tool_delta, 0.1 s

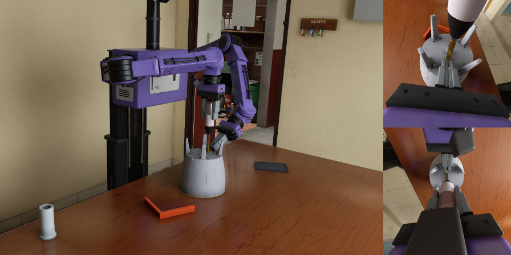R 82 329 1427, 0 100 -1, 80 0 -60, 36. L 107 459 1448, -61 57 -55, -67 0 74, 2. Base. Camera 619, 1 26 97, 100 -4 0

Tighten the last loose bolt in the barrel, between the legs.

R499501503500501500489 L497500502500499500504 B500500500
